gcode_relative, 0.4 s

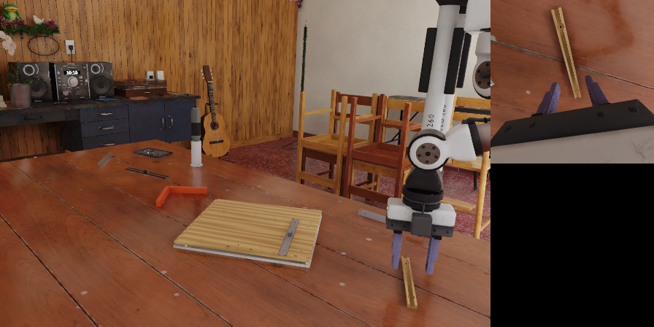R 588 -97 55, 0 0 -100, -26 97 0, 49. Base. Camera 1346 -8 439, -82 -50 -27, -53 85 2

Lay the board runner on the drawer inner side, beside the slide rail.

G91 G1 X-4.9 Y-1.3 Z-32.5 A0.0 B0.1 C-0.2 S38.3
